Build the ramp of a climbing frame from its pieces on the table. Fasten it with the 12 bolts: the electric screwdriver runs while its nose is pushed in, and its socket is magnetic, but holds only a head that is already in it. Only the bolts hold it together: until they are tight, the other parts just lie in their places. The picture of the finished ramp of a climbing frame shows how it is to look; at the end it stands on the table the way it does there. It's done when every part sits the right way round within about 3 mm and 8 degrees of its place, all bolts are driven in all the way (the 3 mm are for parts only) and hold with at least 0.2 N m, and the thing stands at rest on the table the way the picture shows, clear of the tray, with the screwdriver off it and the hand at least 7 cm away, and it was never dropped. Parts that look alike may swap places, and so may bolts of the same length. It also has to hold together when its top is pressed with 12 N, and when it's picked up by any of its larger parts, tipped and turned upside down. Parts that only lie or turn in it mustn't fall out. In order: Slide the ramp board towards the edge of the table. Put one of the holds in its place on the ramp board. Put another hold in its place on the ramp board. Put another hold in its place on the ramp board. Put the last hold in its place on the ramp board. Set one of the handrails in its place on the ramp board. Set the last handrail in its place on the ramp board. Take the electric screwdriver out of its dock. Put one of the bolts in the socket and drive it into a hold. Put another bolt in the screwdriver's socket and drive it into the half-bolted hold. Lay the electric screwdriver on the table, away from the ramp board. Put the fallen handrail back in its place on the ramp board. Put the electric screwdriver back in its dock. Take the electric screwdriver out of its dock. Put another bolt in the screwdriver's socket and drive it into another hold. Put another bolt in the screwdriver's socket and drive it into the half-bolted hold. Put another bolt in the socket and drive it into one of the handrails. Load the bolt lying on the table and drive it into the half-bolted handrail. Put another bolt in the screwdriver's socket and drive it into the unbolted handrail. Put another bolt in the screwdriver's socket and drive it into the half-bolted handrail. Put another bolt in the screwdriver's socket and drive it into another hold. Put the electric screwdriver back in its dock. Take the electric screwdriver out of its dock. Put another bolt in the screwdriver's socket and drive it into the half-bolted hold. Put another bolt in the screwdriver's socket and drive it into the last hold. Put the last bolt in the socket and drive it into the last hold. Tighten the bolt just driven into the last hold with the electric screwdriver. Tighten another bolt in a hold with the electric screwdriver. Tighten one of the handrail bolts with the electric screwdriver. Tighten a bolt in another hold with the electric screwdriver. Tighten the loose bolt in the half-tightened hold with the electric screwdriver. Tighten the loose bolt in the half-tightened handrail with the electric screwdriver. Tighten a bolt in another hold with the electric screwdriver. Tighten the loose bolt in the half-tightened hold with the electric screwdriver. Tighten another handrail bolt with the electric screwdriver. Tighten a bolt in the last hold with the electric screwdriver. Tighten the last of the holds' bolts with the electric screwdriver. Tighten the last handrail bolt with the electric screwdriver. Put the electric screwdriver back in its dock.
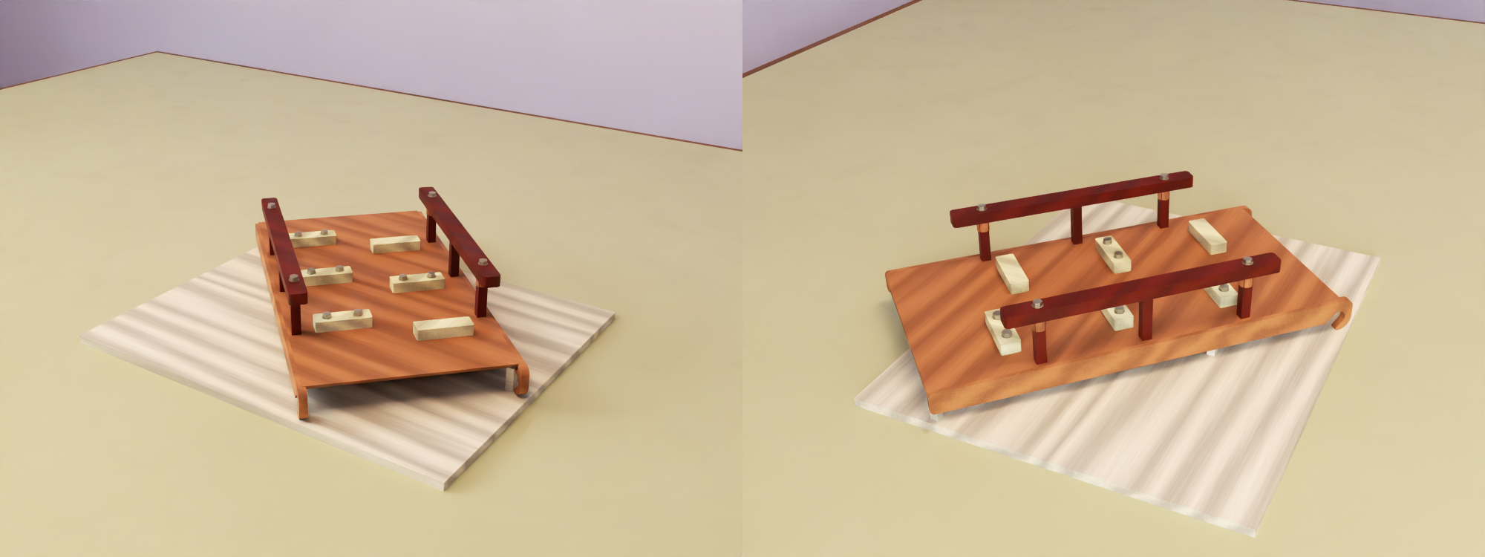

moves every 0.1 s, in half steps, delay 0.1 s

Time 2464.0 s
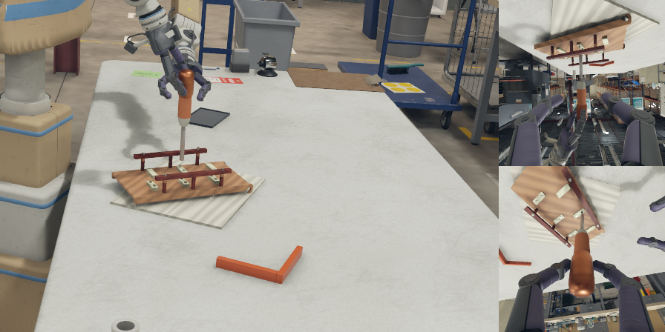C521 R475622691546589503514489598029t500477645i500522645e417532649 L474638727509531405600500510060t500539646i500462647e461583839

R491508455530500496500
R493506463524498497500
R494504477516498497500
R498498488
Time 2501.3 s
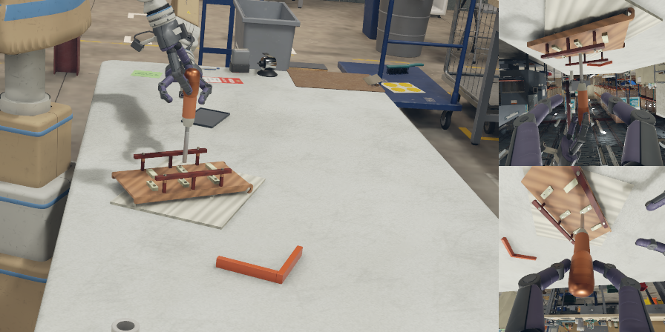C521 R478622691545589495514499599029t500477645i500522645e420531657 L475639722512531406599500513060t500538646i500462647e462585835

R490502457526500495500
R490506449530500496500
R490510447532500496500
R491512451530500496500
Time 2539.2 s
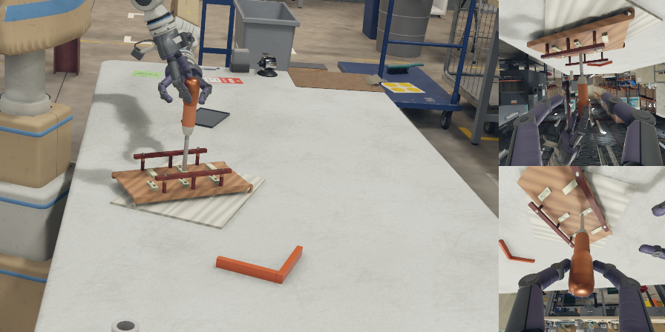C521 R478627691544590494514500599029t500477645i500522645e422535657 L475639722512531406599500513059t500538646i500462647e462585835

L505498450t500500501i500499500e511504449
L509496427500498500500t500505501i500492502
L512496412
L511496417t500500501i500498501
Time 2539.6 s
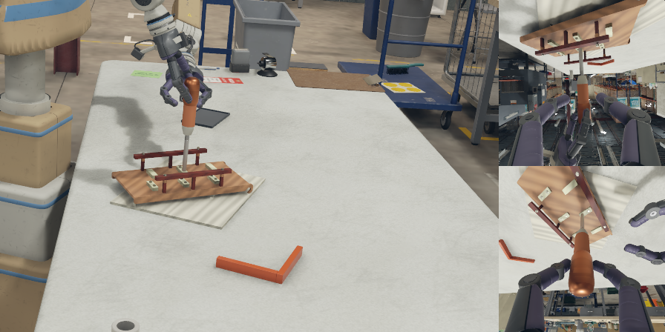C521 R478627691544590494514500599029t500477645i500522645e422535657 L476639712512531406599500513046t500533646i500470646e463586826

L509496427t500498500
L506496444
L504496456
L502496469
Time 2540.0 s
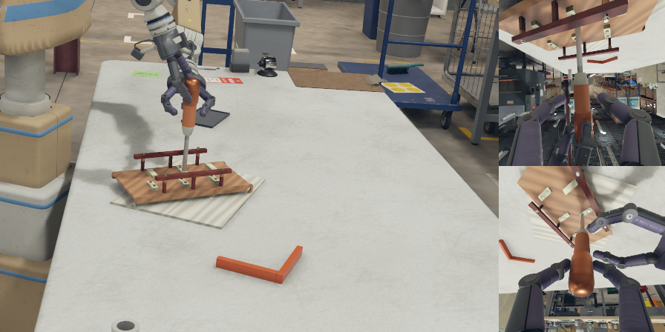C521 R478627691544590494514500599029t500477645i500522645e422535657 L478639697512531406599500513048t500533646i500468647e463589812

L501498482
L499498492
L498496498
hold
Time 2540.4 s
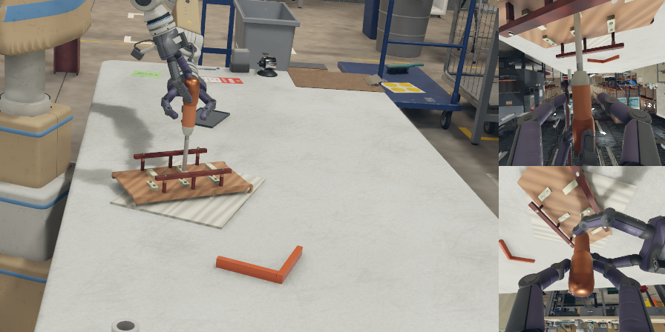C521 R478627691544590494514500599029t500477645i500522645e422535657 L479639692513531406599500513048t500532646i500468647e462589807

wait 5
Lt500498500i500503500
L496498501t500494499i500510498
Lt500487497i500519495
L496498501t500479494i500529490
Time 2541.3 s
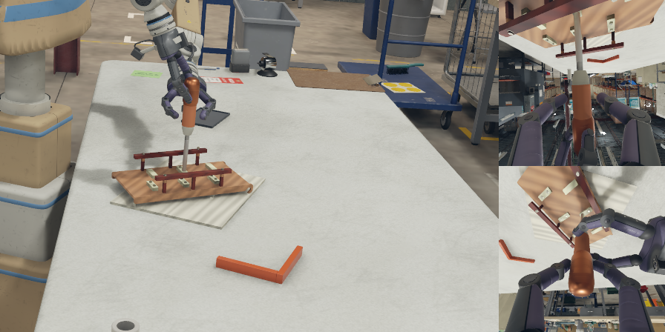C521 R478627691544590494514500599029t500477645i500522645e422535657 L479639692513531406599500514043t500530646i500471646e462589807

Lt500479493i500528489
Lt500505502i500492503
Lt500499500i500504500
Lt500491498i500516495
Lt500483494i500526489
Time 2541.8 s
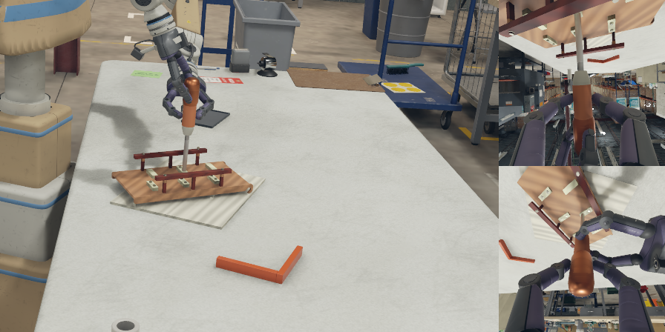C521 R478627691544590494514500599029t500477645i500522645e422535657 L479639692513531406599500514027t500523645i500480645e462589807

Lt500485495i500523491
Lt500481492i500529486
Lt500480491i500530485
Lt500478491i500532485
Li500532484
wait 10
R498498500 L498498500
R498500500 L498500500
R496502501 L498504500
R496504501 L496506501
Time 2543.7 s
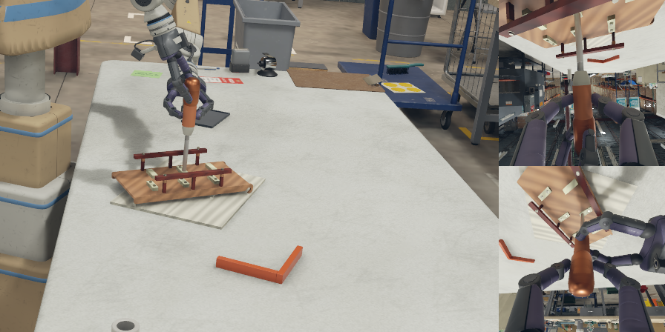C521 R478627691544590494514500599029t500477645i500522645e422535657 L479639692513531406599500514023t500521644i500481645e462590807

hold
L498504500
R500500500
Li500533483
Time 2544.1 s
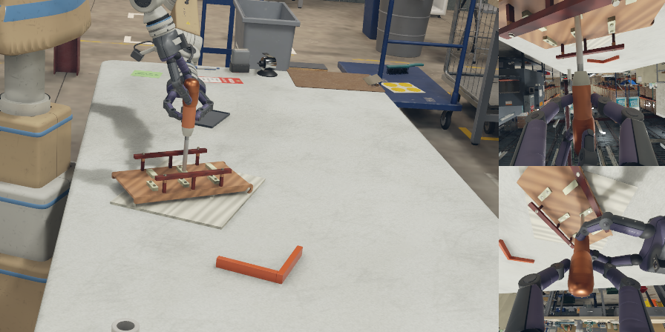C521 R478627691544590494513500599029t500476645i500522645e422535657 L479640692513531406599500514023t500520644i500481645e462590807

R498500500
R496500501e501498504
hold
L496502503
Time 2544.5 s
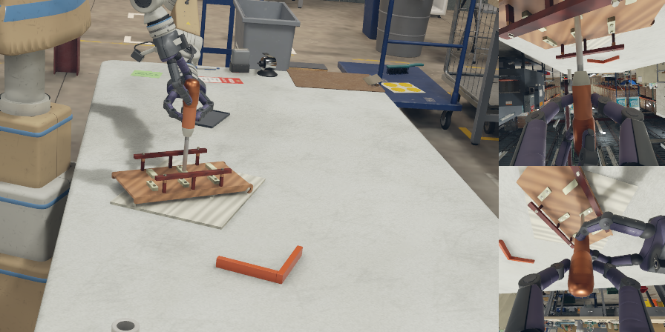C521 R478628691544590494514500599029t500476645i500522645e422535657 L479640692513531406599500514023t500520644i500481645e462590807

hold
hold
hold
hold
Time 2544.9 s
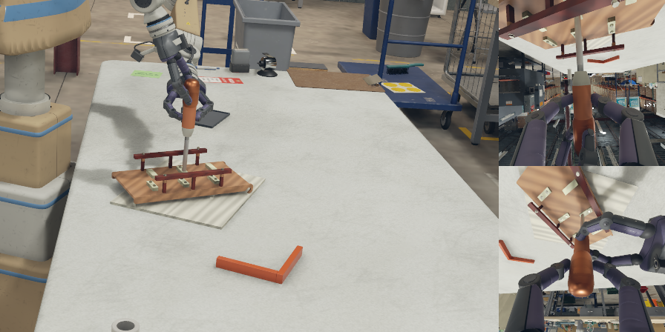C521 R478628691544590494514500599029t500476645i500522645e422535658 L479640692513531406599500514023t500520644i500481645e462590807

Ri500469486
hold
hold
hold
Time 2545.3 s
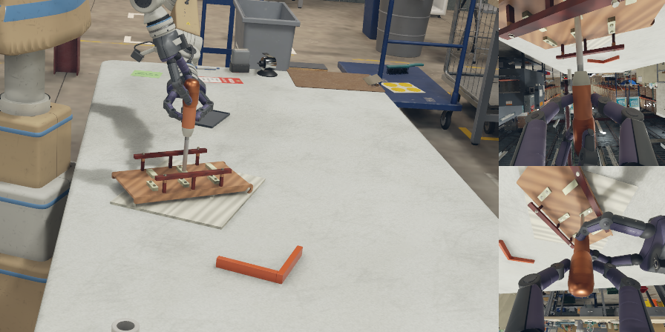C521 R478628691544590494514500599029t500476645i500522645e422535658 L479640692513531406599500514023t500520644i500481645e462590807

hold
hold
hold
hold
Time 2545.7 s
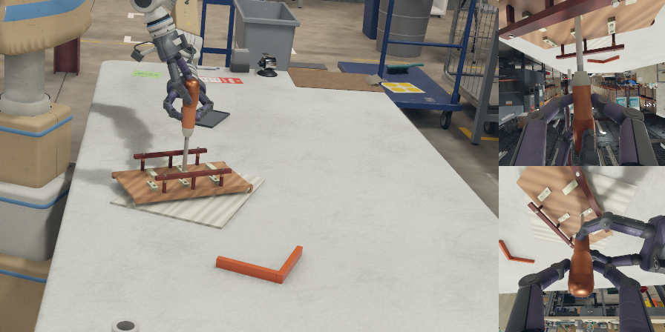C521 R478628691544590494514500599029t500476645i500522645e422535658 L479640692513531406599500514023t500520644i500481645e462590807

hold
Rt500524490
R498498500 L496500501
R498492500 L496496501
R498490500 L496494501e503490495
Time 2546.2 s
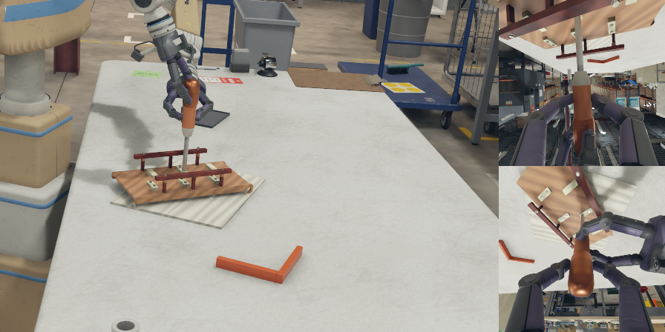C521 R478627691544590494514500599029t500476645i500522645e422535658 L479640692513531406599500514023t500520645i500481645e462590807

hold
R496494501 L496498501t500489496i500518493
R496496501 Lt500499500i500500501
Lt500502500i500498500
Lt500504500i500496500
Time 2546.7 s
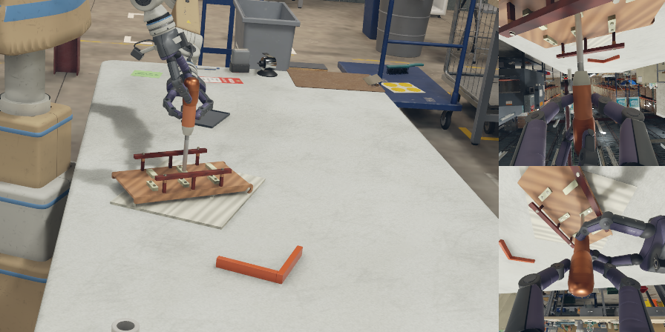C521 R478627691544590494514500599029t500476645i500522645e422534658 L479639692513531406599500514024t500521645i500480646e463589807

Lt500507500i500492500
Lt500508501i500491501
Lt500505501i500494501
hold
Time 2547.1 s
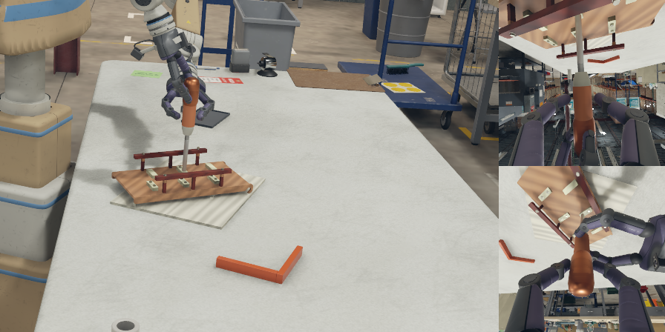C521 R478627691544590494514500599029t500477645i500522645e422534658 L479640692513531406599500514039t500528645i500473646e463589807

Lt500506500i500493500
hold
hold
hold
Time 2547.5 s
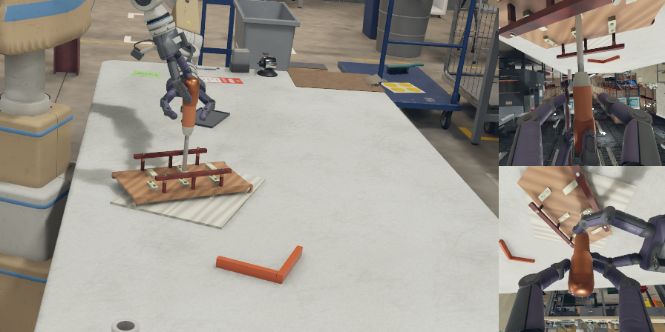C521 R478627691544590494514500599029t500477645i500522645e422534658 L478639692513531406599500514051t500535646i500467647e463589807

L497498505t500503500i500497500
L496498511
L495498527
L493498548
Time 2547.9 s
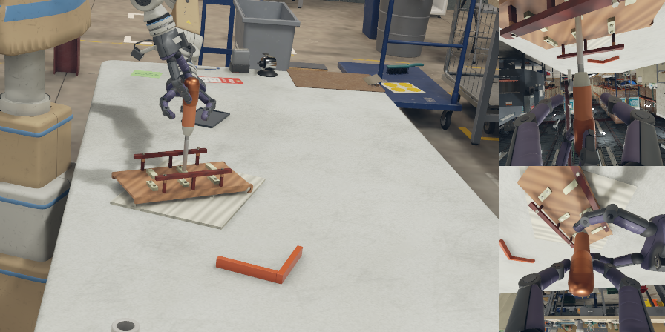C521 R478627691544590494514500599029t500477645i500522645e422534658 L478640693513531406599500514058t500538646i500463646e463589808

L492498565
L491496569
L490496557
L493496536
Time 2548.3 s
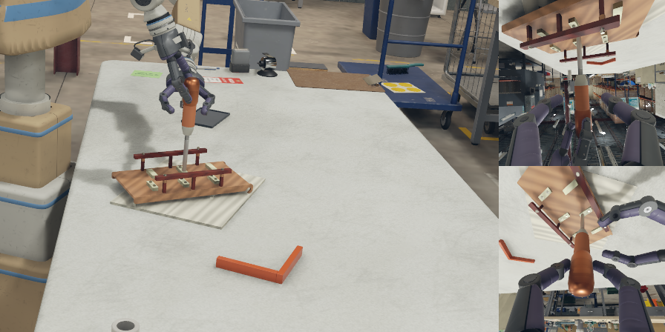C521 R478627691544590494514500599029t500477645i500522645e422534658 L477640705513531406599500514059t500538646i500463646e463588819

L493498518
hold
L496498501
hold
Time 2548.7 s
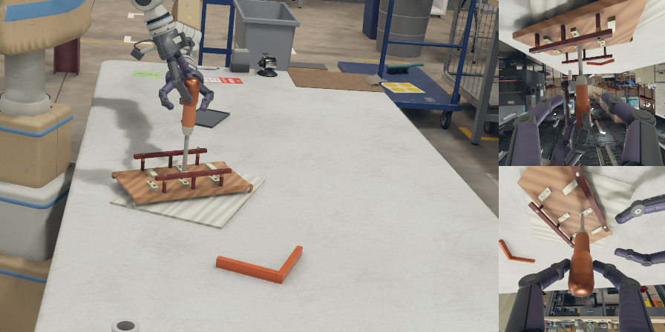C521 R478627691544590494514500599029t500477645i500522645e422534658 L476640710513531406599500514059t500538646i500463646e463587823

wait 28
R498482500
R496454501
R496446503
R496466503
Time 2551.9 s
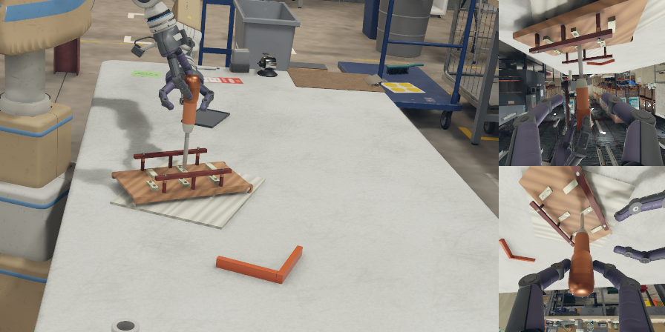C521 R478623691544590494514500599029t500477645i500522645e421532657 L477640710513531406599500514059t500538646i500463646e463587823

hold
hold
hold
hold
